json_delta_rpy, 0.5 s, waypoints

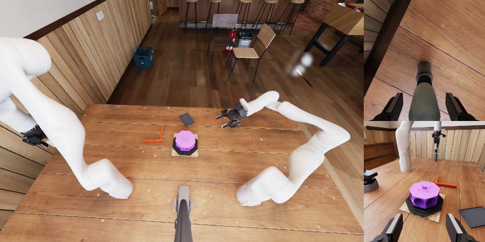R 431 -214 176, -32 89 -33, 94 34 0, 63. L 237 722 181, -1 0 -100, 50 -87 0, 62. Camera -85 4 819, 62 3 -79, 5 -100 0

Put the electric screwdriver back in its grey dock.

{"left": {"position": {"x": 0.2, "y": 1.0, "z": 66.4}}}
